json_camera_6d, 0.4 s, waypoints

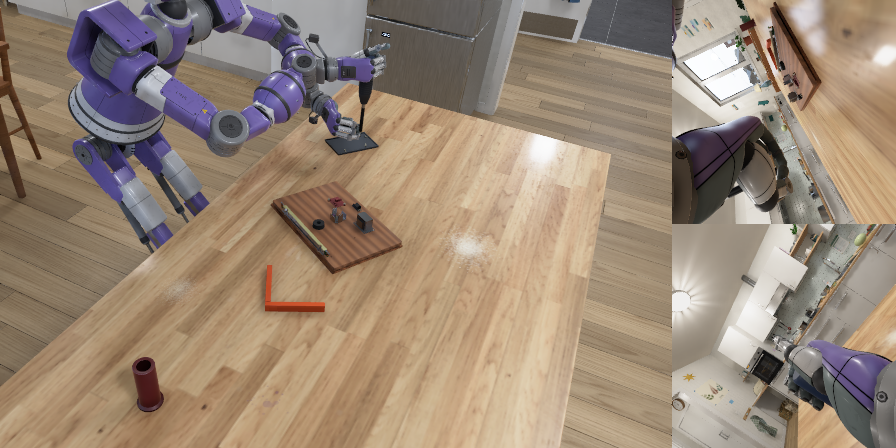R 126 -461 1592, 70 -46 54, 71 44 -54, 0, tips 66 95 80, 22 39 79, 5 37 77, -11 35 74. L 77 -260 1692, 94 33 1, 19 -57 80, 0, tips 17 -39 106, 19 -52 108, 6 -45 62, -10 -43 55. Base. Camera 1717, 8 -78 -62
{"right": {"position": [0.126, -0.461, 1.592], "rotation": [-0.011, -0.769, -0.639, 0.712, 0.443, -0.545], "gripper": 0.000, "thumb": [0.066, 0.095, 0.080], "index": [0.022, 0.039, 0.079], "middle": [0.005, 0.037, 0.077], "ring": [-0.011, 0.035, 0.074]}, "left": {"position": [0.077, -0.260, 1.692], "rotation": [-0.267, 0.750, 0.605, 0.189, -0.574, 0.796], "gripper": 0.000, "thumb": [0.017, -0.039, 0.106], "index": [0.019, -0.052, 0.108], "middle": [0.006, -0.045, 0.062], "ring": [-0.010, -0.043, 0.055]}, "base": [0.000, 0.000, 0.000]}

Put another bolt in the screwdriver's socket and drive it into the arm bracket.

{"right": {"position": [0.126, -0.461, 1.591], "rotation": [-0.003, -0.772, -0.635, 0.712, 0.444, -0.543], "gripper": 0.000, "thumb": [0.064, 0.095, 0.080], "index": [0.022, 0.041, 0.072], "middle": [0.005, 0.039, 0.070], "ring": [-0.011, 0.036, 0.070]}, "left": {"position": [0.077, -0.260, 1.689], "rotation": [-0.267, 0.750, 0.605, 0.190, -0.574, 0.796], "gripper": 0.001, "thumb": [0.017, -0.042, 0.105], "index": [0.020, -0.047, 0.104], "middle": [0.006, -0.045, 0.063], "ring": [-0.010, -0.043, 0.055]}, "base": [0.000, 0.000, 0.000]}
